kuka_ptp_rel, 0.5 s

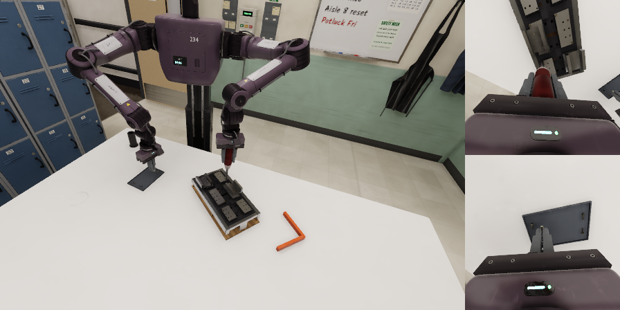R joints 77 29 -121 96 -54 -15 -87, 395 -127 41, 1 0 -100, 89 -45 1, 2. L joints 102 51 -124 110 -64 -2 -19, 432 240 185, 2 0 -100, 24 -97 0, 33. Torso joints 820. Base. Camera 1137 272 753, -79 -2 -61, -9 99 9

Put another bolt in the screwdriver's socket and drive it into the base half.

R: GRIP(0.1)
L: PTP_REL {A1 -0.24, A2 -0.08, A3 -0.06, A4 -0.23, A5 0.21, A6 -0.10, A7 -0.15}
L: GRIP(23.4)
